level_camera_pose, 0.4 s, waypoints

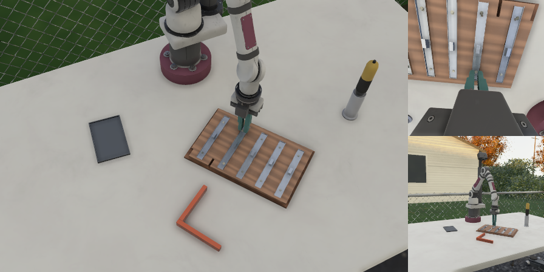R 117 1029 727, 0 100 0, -87 0 49, 7. Camera 1071, 0 83 56, 100 0 0
R529757432500600500413500549007

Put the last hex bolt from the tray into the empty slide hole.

R530759433500600500413500549008
